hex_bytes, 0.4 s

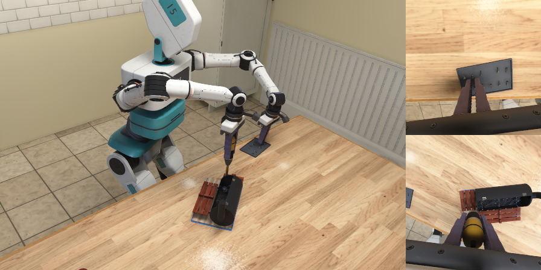R 161 896 1229, 0 100 0, -48 0 -88, 36. L 361 1060 1579, -13 99 11, -67 0 -75, 9. Base. Camera 1094, 3 55 83, 100 -6 0

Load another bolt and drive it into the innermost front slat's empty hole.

7C980E7D9800800800CBE817800873800800800ECE800800800
